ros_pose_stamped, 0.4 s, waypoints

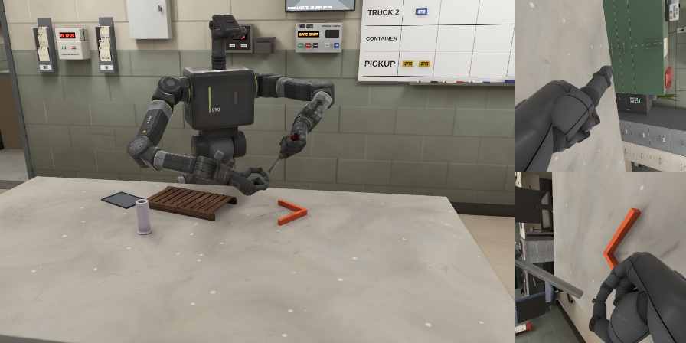R 565 -6 123, -12 99 11, 72 16 -67, 0, tips 18 39 106, 19 51 108, 7 45 63, -10 43 56, -22 42 51. L 708 -35 293, 19 -97 12, -78 -8 62, 0, tips 67 -94 79, 22 -44 76, 5 -39 70, -12 -38 69, -29 -48 75. Base. Camera 1905 -591 618, -88 36 -31, 38 93 -1
right_pose: {position: {x: 0.5648, y: -0.0056, z: 0.1230}, orientation: {x: -0.592, y: -0.305, z: -0.260, w: 0.699}}
right_gripper: {position: 0.0000}
right_thumb: {thumb_x: 0.0179, thumb_y: 0.0392, thumb_z: 0.1061}
right_index: {index_x: 0.0191, index_y: 0.0515, index_z: 0.1078}
right_middle: {middle_x: 0.0067, middle_y: 0.0454, middle_z: 0.0628}
right_ring: {ring_x: -0.0101, ring_y: 0.0430, ring_z: 0.0559}
right_little: {little_x: -0.0217, little_y: 0.0416, little_z: 0.0508}
left_pose: {position: {x: 0.7085, y: -0.0354, z: 0.2932}, orientation: {x: 0.622, y: -0.228, z: 0.389, w: 0.640}}
left_gripper: {position: 0.0000}
left_thumb: {thumb_x: 0.0674, thumb_y: -0.0940, thumb_z: 0.0791}
left_index: {index_x: 0.0216, index_y: -0.0443, index_z: 0.0756}
left_middle: {middle_x: 0.0049, middle_y: -0.0387, middle_z: 0.0703}
left_ring: {ring_x: -0.0116, ring_y: -0.0377, ring_z: 0.0693}
left_little: {little_x: -0.0291, little_y: -0.0485, little_z: 0.0752}
base: {forward: 0.0000, left: 0.0000, turn_left: 0.000}

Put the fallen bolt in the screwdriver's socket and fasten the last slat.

right_pose: {position: {x: 0.5705, y: -0.0015, z: 0.1297}, orientation: {x: -0.575, y: -0.291, z: -0.280, w: 0.712}}
right_thumb: {thumb_x: 0.0179, thumb_y: 0.0432, thumb_z: 0.1041}
right_index: {index_x: 0.0204, index_y: 0.0464, index_z: 0.1049}
right_ring: {ring_x: -0.0103, ring_y: 0.0425, ring_z: 0.0565}
right_little: {little_x: -0.0214, little_y: 0.0416, little_z: 0.0508}
left_pose: {position: {x: 0.7085, y: -0.0353, z: 0.2936}, orientation: {x: 0.623, y: -0.228, z: 0.388, w: 0.640}}
left_thumb: {thumb_x: 0.0653, thumb_y: -0.0958, thumb_z: 0.0792}
left_index: {index_x: 0.0221, index_y: -0.0451, index_z: 0.0721}
left_middle: {middle_x: 0.0056, middle_y: -0.0405, middle_z: 0.0664}
left_ring: {ring_x: -0.0116, ring_y: -0.0384, ring_z: 0.0662}
left_little: {little_x: -0.0291, little_y: -0.0480, little_z: 0.0738}
